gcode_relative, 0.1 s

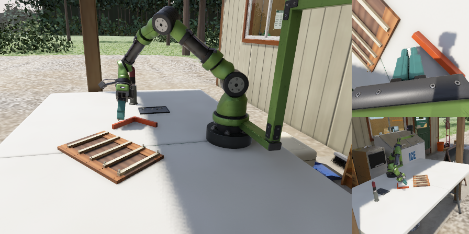R 392 -182 52, 13 50 -86, -2 -86 -51, 6. Camera 393 787 382, -22 -92 -33, -97 22 2

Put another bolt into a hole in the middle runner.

G91 G1 X8.9 Y15.1 Z-0.1 A-0.9 B-2.6 C8.3 S0.2
